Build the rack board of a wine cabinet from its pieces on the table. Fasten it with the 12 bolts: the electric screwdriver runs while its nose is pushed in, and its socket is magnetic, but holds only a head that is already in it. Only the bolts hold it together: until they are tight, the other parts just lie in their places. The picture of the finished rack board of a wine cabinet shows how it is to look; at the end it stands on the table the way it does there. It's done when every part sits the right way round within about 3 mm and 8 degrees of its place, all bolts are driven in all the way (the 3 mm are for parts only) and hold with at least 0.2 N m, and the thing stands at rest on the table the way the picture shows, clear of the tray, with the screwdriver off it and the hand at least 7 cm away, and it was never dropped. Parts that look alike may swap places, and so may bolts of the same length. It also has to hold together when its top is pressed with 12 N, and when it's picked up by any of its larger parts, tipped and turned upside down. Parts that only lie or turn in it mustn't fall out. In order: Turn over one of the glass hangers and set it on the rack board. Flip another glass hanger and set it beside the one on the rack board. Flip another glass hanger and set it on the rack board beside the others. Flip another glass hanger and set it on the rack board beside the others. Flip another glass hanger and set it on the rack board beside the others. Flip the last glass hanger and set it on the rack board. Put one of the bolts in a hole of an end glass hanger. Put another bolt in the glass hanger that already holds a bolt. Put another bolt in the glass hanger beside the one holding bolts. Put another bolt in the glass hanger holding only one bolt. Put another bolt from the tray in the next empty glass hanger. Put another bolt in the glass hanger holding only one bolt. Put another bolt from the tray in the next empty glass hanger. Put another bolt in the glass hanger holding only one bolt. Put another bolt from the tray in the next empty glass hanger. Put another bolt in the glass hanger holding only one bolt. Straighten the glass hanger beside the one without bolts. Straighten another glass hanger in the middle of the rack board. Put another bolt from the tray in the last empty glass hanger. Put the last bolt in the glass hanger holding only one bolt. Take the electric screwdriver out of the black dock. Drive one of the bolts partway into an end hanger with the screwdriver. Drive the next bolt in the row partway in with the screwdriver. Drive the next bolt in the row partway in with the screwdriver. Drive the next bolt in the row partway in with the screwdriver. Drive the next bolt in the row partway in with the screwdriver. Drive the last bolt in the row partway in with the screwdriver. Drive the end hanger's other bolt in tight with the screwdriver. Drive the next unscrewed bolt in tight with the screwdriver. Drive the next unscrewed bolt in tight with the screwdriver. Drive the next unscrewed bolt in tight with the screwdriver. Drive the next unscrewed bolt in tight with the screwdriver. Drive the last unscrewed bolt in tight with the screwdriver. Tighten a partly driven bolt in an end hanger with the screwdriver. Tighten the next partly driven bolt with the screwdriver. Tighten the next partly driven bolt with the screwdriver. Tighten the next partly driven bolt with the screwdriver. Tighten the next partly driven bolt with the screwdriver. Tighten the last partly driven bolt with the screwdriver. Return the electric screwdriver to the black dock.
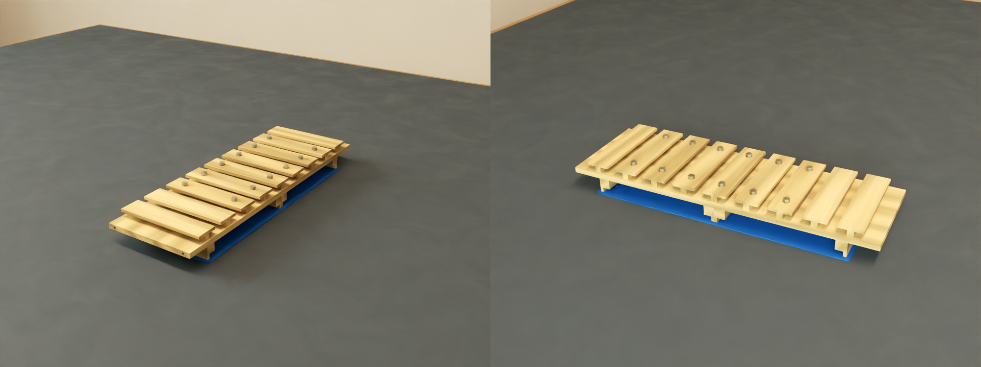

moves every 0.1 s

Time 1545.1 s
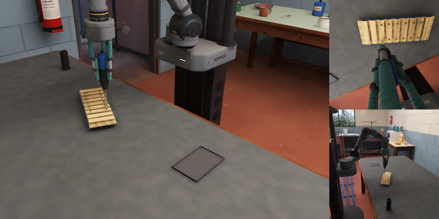C529 R445609512500600499414501551035e491511540

hold
hold
hold
hold
hold
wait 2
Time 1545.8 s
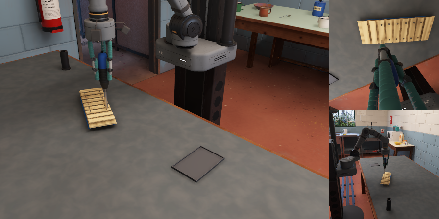C529 R445609512500600499414501551035e491511540

hold
hold
hold
hold
hold
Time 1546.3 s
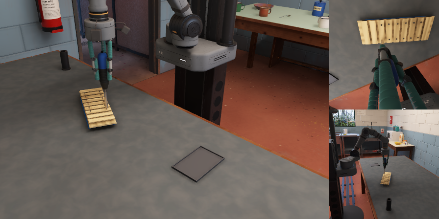C529 R445609512500600499414501551035e491511540

hold
hold
hold
hold
hold
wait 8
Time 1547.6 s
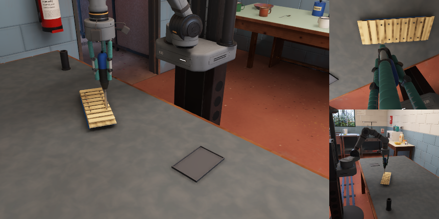C529 R445609512500600499414501551035e491511540

hold
hold
hold
hold
hold
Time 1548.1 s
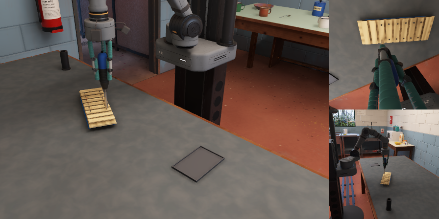C529 R445609512500600499414501551035e491511540

hold
hold
hold
R500502500
R500505500
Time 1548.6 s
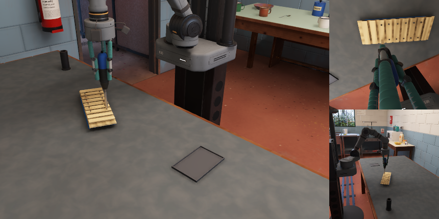C529 R445609512500600499414501551035e491511540

R500507500e500507499
hold
hold
hold
hold
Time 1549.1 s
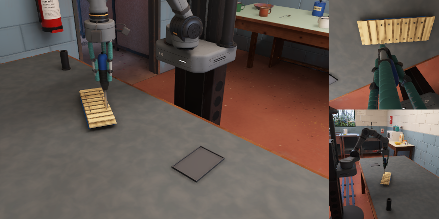C529 R445610512500600499414500551035e491513540

hold
hold
hold
hold
hold
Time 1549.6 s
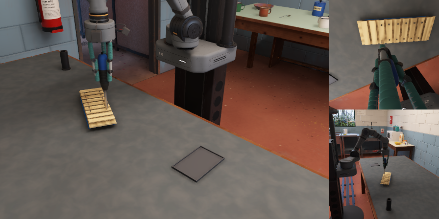C529 R445610512500600499414500551035e491513540

hold
hold
hold
hold
hold
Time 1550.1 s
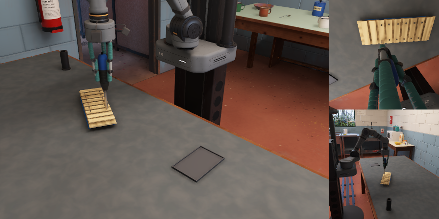C529 R445610512500600499414500551035e491513540

hold
hold
hold
hold
hold
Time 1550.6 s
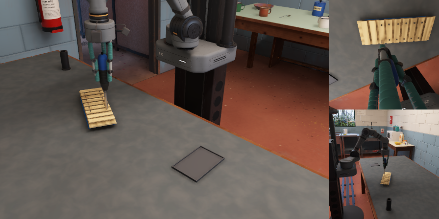C529 R445610512500600499414500551035e491513540

hold
hold
hold
hold
hold
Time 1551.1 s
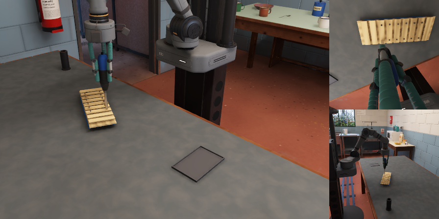C529 R445610512500600499414500551035e491513540

hold
hold
hold
hold
hold
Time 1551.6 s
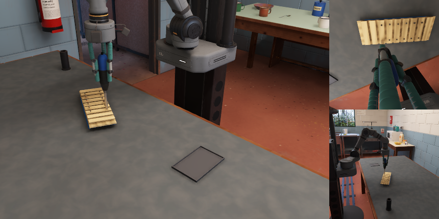C529 R445610512500600499414500551035e491513540

hold
hold
hold
hold
hold
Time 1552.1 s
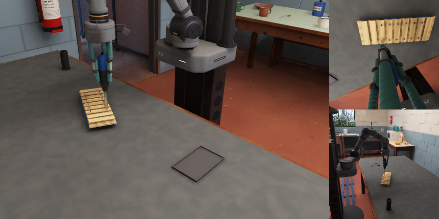C529 R445610512500600499414500551035e491513540

hold
hold
hold
hold
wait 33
R500502500501499500500
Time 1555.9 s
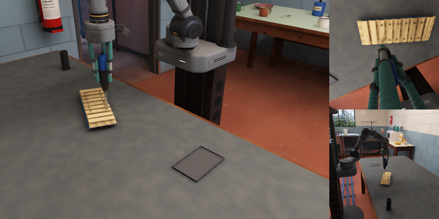C529 R445610512500600499414500551035e491513540

R500502500501496500500
R500500500500493500500
R500490500500495500500
R500482500
R500483499
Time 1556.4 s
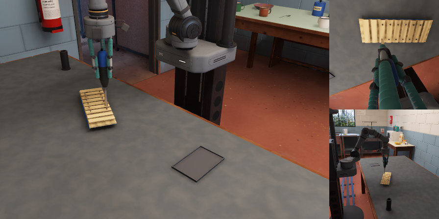C529 R445606512500600499411500545035e492512541

R499490500
R497497499
R493499497500501500500
R488501496
R483501495500502500500
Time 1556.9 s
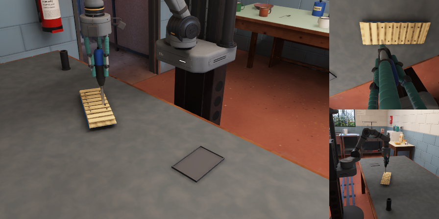C529 R441605511500600500411500546035e490512540

R479502493500503500500
R477502492500503500500
R478502492500502500500
R480501493500502500500
R485501495
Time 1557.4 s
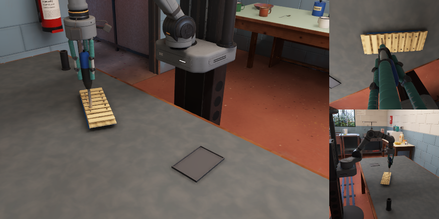C529 R429606507501600501413500550035e479517536

R490500497499501501500
R495499498
hold
hold
hold
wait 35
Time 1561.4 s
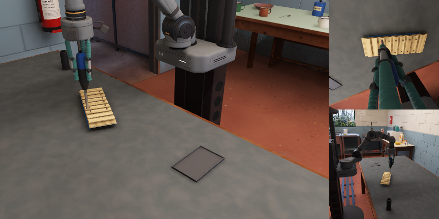C529 R428607506500600500414500550035e477518536

R501499501500504500500
R502499501500509500500
R504499501500513500500
R505499502500515500500
R504499502500515500500
